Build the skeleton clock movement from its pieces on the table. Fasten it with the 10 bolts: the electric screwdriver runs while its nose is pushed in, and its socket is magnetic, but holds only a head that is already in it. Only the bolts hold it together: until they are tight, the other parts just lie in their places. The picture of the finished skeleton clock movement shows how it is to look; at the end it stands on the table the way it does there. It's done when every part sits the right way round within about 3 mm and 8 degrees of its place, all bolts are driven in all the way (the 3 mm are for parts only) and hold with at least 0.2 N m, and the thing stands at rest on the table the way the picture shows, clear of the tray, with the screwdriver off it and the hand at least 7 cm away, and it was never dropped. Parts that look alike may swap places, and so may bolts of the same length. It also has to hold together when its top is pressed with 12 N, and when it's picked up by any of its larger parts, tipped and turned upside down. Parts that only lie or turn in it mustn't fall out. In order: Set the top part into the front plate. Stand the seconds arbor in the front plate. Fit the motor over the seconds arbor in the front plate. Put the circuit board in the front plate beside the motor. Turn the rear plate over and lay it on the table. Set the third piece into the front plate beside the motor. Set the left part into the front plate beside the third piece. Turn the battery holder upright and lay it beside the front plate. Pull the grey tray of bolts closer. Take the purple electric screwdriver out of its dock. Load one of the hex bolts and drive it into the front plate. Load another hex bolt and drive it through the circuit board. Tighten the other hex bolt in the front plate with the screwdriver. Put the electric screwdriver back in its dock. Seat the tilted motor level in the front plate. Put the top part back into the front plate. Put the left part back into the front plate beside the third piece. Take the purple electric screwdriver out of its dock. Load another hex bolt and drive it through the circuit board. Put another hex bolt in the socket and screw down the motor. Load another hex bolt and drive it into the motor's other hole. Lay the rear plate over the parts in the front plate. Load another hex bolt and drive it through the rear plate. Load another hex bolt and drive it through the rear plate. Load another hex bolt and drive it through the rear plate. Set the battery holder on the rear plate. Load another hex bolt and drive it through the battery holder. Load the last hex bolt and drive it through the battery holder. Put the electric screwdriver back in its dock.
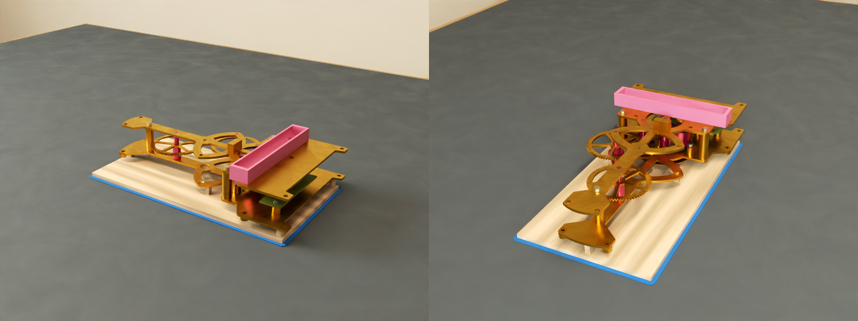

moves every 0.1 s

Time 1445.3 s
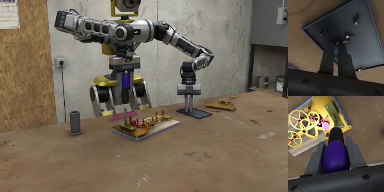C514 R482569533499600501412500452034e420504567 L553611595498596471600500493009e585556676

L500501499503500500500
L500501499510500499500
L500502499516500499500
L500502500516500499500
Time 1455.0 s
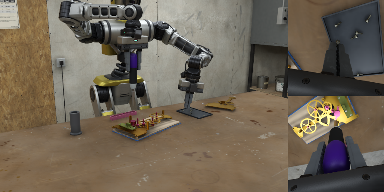C514 R491550542499600501412500452034e425495570 L550605593480598497596520521002e582554664

R529490527 L489493493501468523500
R529490528 L490493494504470524500
R529491529 L490492494507472525500
R529492528499500499500 L490491494510473526500
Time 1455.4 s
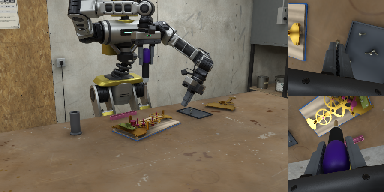C514 R504546555499600501412500452034e434492571 L546602590450586486564547561002e581559670

R528492528 L489491494512474526500
R528492528 L490491494513476527500
R529491528 L491490494514477528500
R529491527 L491490495517480528500
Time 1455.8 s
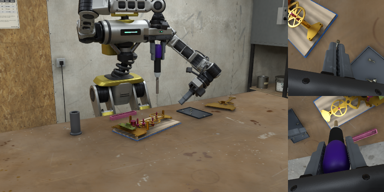C514 R516543567500600500412500452034e444489574 L541598588426563478515548586002e578564672

R528491527 L491490495519483528500
R525494525e525494513 L491489495520485529500
R522499523 L492489495520487528500
R518503519 L489489494517489525500
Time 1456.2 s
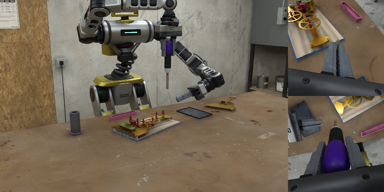C514 R527541578500600500412500452034e455487579 L538593586410535473478518596002e574569671

R513506513 L486490492514491519500
R507510507 L484493493508495511500
R502511503 L485495495503498504500
R500507502 L490498497
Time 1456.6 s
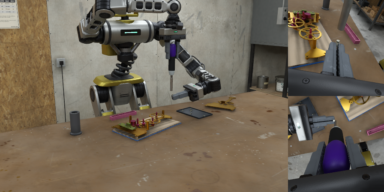C514 R531545582500600500412500452034e459489580 L531590583407521469468500595002e571572671

hold
hold
hold
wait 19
R500501500
